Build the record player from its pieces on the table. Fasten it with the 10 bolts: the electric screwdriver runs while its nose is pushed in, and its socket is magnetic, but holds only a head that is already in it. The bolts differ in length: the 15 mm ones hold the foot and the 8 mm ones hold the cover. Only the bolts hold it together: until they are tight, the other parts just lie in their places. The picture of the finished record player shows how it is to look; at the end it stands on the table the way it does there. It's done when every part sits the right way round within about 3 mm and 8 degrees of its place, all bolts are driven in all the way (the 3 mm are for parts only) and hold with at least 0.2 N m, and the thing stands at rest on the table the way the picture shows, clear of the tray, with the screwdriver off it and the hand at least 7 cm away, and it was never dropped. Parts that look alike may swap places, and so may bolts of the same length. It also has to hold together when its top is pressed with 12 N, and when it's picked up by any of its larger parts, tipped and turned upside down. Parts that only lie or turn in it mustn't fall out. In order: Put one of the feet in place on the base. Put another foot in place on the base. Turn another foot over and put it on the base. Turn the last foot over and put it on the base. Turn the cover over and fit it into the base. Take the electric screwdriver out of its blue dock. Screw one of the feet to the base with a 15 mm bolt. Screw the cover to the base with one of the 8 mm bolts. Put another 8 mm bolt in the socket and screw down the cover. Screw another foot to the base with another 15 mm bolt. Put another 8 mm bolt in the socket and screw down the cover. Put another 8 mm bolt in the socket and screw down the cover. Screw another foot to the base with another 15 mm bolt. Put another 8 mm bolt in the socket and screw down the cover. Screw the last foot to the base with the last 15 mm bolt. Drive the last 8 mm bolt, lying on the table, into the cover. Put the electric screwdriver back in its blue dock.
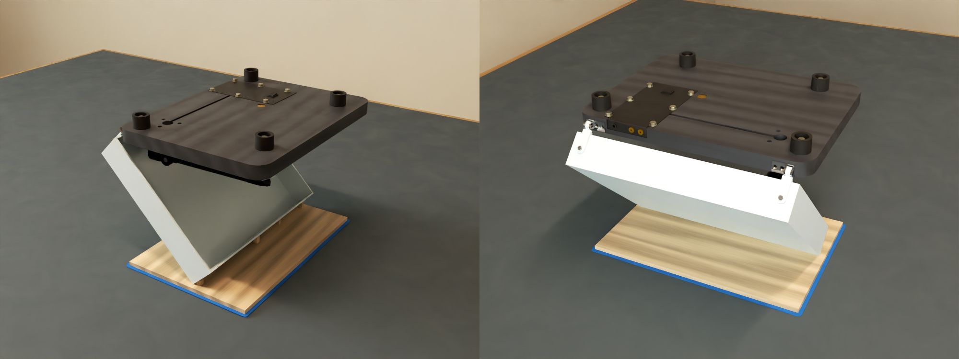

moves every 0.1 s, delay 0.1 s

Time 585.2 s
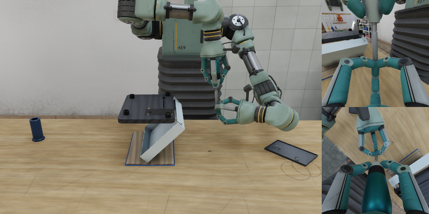C522 R549571491512599494403511477023t500482646i519511647m484508646e473509508 L551597489415506553544453576000t500508631i507496631m493496630e611595528

R499497501502517499500
R499498501502517498500
R499497501501517498500
R499498501501517498500 L499499501
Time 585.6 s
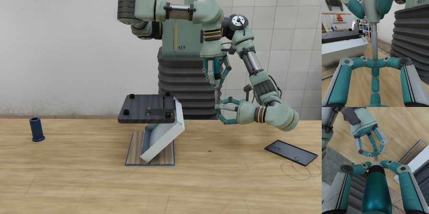C522 R549571491513599494401513497023t500482646i519511647m484508646e472510508 L551597489415506553544453576000t500508631i507496631m493496630e611595528

R499497501501517499500
R499497501502517498500
R499497502502517498500
R499498502502518498500
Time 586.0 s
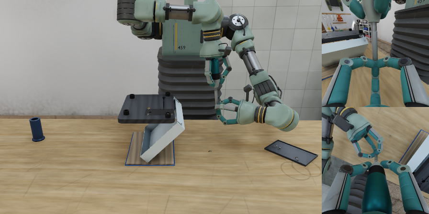C522 R549571491513599493403514521023t500482646i519511647m484508646e472510507 L551597489415506553544453576000t500508631i507496631m494496630e611595528

R499498502501517499500
R499498502502517499500m532485476
R499498502502517498500
R499498502502517498500
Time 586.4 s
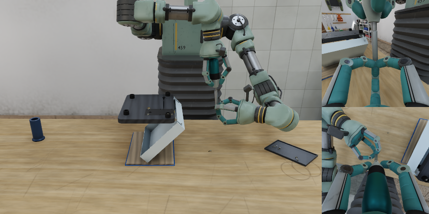C522 R549571491513599492409515538023t500482646i519511647m484508646e472511507 L551598489415506553544453576000t500508631i507496631m494496630e611595528

R498498502502517498500
R498498502502517499500
R499498502502517499500e500508499
R499498502502517499500
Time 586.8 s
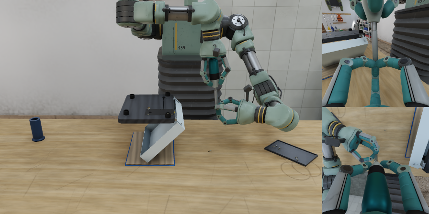C522 R549571491513599492419516556023t500482646i519511647m484508646e472512507 L551598489415506553544453576000t500508631i507496631m494496630e611595528

R499498502502517498500
R499497501501517498500
R499498501502517498500 Lt500498499
R499498502502517499500
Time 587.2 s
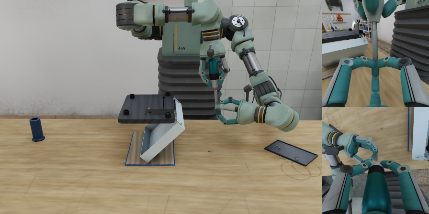C522 R549571491514599490433516572023t500482646i519511647m484508646e471514507 L551597489415506553544453576000t500508631i507496631m494496630e611596528

R500499502502517499500
R500498502502517499500
R500499501502517499500 Li497502498
R499498501502517498500
